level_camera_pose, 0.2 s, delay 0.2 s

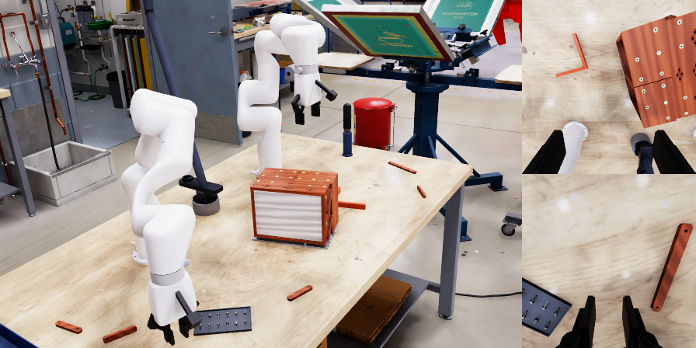R -252 818 1032, 0 100 1, -79 0 -62, 30. L 120 544 1749, 0 100 0, -60 0 -80, 89. Camera 907, -3 39 92, 100 7 0
R437704508500600501421500438030 L530636687500600500440500420089

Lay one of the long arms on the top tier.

R435710504500600500413500451030
